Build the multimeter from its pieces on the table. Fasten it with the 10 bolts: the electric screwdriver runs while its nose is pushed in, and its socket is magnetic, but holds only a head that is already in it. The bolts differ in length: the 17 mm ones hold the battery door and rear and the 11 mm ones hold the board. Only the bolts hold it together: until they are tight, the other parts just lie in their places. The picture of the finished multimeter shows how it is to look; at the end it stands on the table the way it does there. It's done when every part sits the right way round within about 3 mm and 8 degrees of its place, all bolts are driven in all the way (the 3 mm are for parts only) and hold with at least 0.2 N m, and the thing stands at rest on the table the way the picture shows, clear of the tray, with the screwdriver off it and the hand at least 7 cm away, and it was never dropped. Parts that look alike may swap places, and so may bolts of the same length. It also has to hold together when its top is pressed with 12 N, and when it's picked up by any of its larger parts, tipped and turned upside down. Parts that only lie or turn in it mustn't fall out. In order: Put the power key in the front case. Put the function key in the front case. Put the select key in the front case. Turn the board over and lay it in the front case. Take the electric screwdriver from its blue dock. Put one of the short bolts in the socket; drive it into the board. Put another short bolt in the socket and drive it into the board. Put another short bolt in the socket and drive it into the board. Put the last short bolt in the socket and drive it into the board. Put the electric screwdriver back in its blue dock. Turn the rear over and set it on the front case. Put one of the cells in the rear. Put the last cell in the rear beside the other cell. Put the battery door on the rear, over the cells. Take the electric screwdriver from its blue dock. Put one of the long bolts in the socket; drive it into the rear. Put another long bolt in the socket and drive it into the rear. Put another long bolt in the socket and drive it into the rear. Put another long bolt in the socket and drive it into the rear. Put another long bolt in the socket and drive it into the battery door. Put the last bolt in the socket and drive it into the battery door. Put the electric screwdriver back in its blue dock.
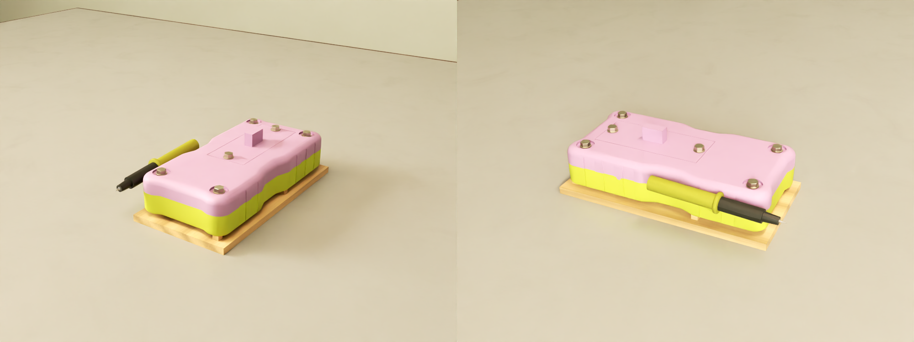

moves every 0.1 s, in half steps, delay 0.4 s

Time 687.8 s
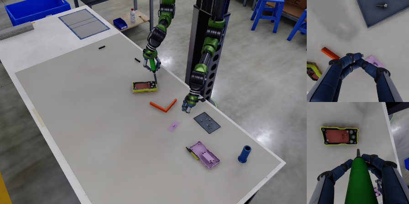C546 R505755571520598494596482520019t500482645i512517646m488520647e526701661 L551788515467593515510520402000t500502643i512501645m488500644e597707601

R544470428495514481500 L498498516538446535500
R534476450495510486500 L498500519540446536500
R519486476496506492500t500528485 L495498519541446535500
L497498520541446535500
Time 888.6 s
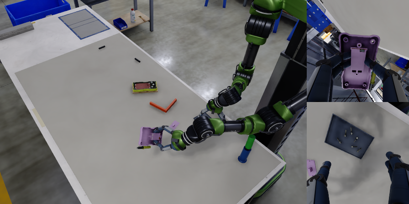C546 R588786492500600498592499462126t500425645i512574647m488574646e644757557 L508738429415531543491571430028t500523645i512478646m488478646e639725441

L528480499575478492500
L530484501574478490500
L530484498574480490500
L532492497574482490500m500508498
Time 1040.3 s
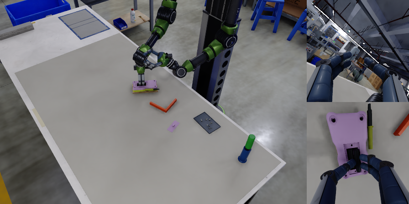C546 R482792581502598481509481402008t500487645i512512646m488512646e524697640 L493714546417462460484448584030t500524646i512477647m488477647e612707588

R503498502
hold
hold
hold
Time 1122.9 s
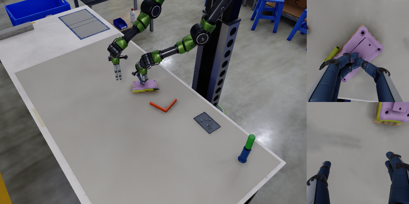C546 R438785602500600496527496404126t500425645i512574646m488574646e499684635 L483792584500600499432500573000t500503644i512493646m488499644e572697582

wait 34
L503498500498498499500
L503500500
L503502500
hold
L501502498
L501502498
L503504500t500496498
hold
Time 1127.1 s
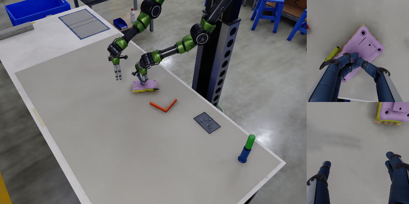C546 R438785602500600496527496404126t500425645i512574646m488574646e499684635 L483792584500600499431501572000t500503644i512493646m488499644e572697582

L506502499i500506498
L506504499
hold
L503504500
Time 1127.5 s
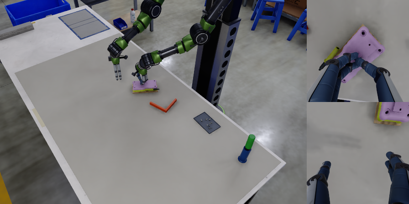C546 R438785602500600496527496404126t500425645i512574646m488574646e499684635 L483793583500600499431501572000t500502643i512494646m488499644e571697582

L502498501
L502496501
hold
hold
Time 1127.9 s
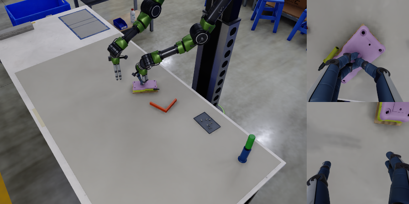C546 R438785602500600496527496404126t500425645i512574646m488574646e499684635 L483793583500600499431501572000t500502643i512494646m488499644e571697582

hold
hold
hold
hold
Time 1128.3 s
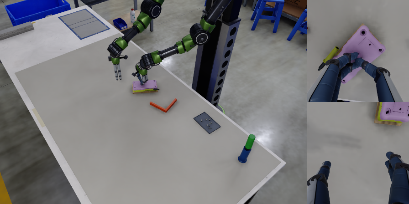C546 R438785602500600496527496404126t500425645i512574646m488574646e499684635 L483793583500600499431501572000t500502643i512494646m488499644e571697582

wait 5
Lt500497499i500505498m500499500
L501500498t500498499i500504498
L502500497500498500500t500499500
L504500498m500499501
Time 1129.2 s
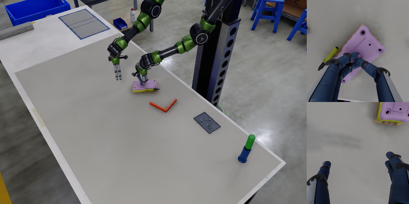C546 R438785602500600496527496404126t500425645i512574646m488574646e499684635 L483793583500600499431501572000t500502643i512494646m488499644e571697582

L503500500500500500500t500499500i500503499
L504500501500504500500m500498501
L502500501500502500500m500499500
L500500500500498500500
hold
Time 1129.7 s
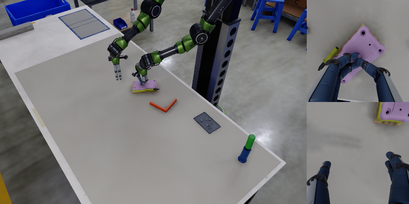C546 R438785602500600496527496404126t500425645i512574646m488574646e499684635 L483793583500600499430501572000t500503644i512494646m488498645e571697582

L501500498500500500500
Lt500499500
L504498498
hold
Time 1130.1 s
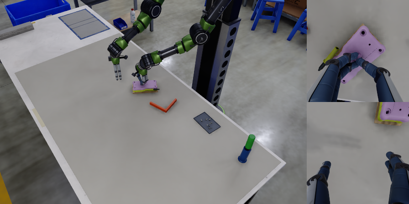C546 R438785602500600496527496404126t500425645i512574646m488574646e499684635 L483793583501600499431501572000t500503644i512494646m488497645e571697582

L506500499500498500500
L504500501
L503500500500500500500
hold
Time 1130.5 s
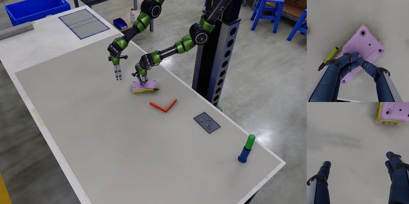C546 R438785602500600496527496404126t500425645i512574646m488574646e499684635 L483793583501600499431501572000t500504644i512494646m488497645e571697582

hold
hold
hold
hold
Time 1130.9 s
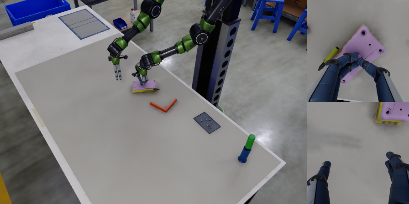C546 R438785602500600496527496404126t500425645i512574646m488574646e499684635 L483793583501600499431501572000t500504645i512494646m488497645e571697582

hold
hold
hold
hold
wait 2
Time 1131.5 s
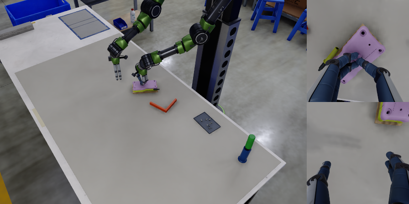C546 R438785602500600496527496404126t500425645i512574646m488574646e499684635 L483793583501600499431501572000t500504645i512494646m488497645e571697582

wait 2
Li500502499
L503498502t500499500i500501500
Lt500501500i500499500m500499500
Lt500503500i500497500m500497500
Lt500504500i500496500m500496500
Lt500506500i500495500m500495500
Lt500510501i500492500m500493501
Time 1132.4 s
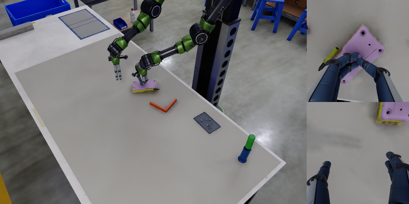C546 R438785602500600496527496404126t500425645i512574646m488574646e499684635 L483793583501600499431501572000t500504645i512493646m488497645e571697582

Lt500511501i500492500m500494501
Lt500510501i500495500m500495501
Li500500501
Lt500504501
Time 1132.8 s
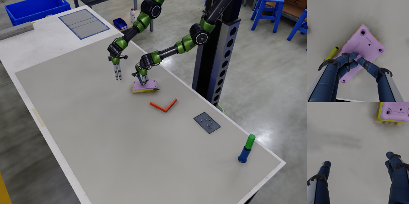C546 R438785602500600496527496404126t500425645i512574646m488574646e499684635 L483793583501600499431501572003t500510644i512488646m488491645e571697582

Lt500502501i500502500
Lt500501501
Lt500500501
hold
L503496500t500500501
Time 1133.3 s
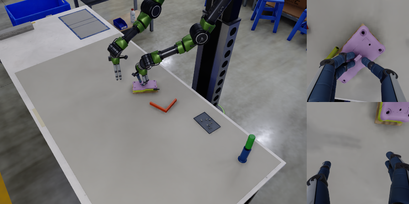C546 R438785602500600496527496404126t500425645i512574646m488574646e499684635 L483793583501600499431501572015t500518645i512485647m488487646e571697582

L503490500t500500501
L503480500
L501470498t500498500
L500466497t500498499
L501466498
L502470501
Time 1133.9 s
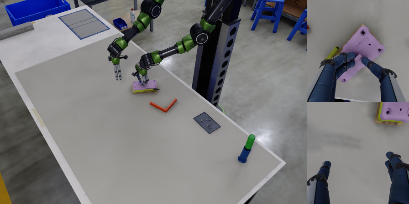C546 R438785602500600496527496404126t500425645i512574646m488574646e499684635 L483792583501600499431501572014t500517646i512486646m488486646e572697582

L502474501
L502484501
hold
hold
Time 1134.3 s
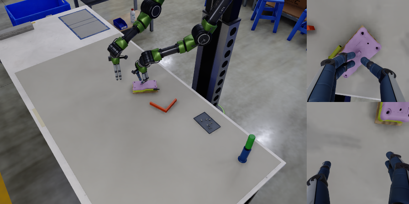C546 R438785602500600496527496404126t500425645i512574646m488574646e499684636 L483786583501600499431501572012t500515645i512486646m488486646e575699582

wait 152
L503498500
L509496489500498500500
L514494475499494502500
L526492447499486504500
L536488424498480506500
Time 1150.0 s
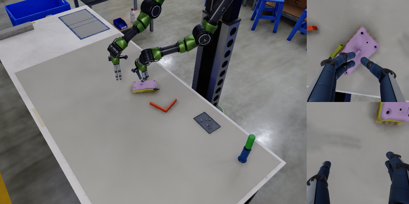C546 R438785602500600496527496404126t500425645i512574646m488574646e499684635 L483784583501600499431501572012t500515645i512486646m488486646e575699582

L544484402498476506500
L545480393496474505500
L548478390495474506500
L551480393495474506500
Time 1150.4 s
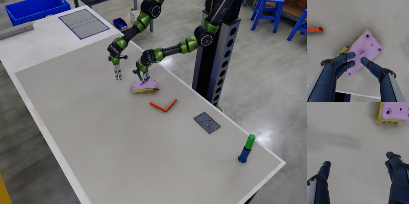C546 R438785602500600496527496404126t500425645i512574646m488574646e499684635 L486783575499600498426500567012t500515645i512486646m488486646e581701581

L550484394495474506500
L550488394496472505500
L548488393496472505500
L547486392495472506500
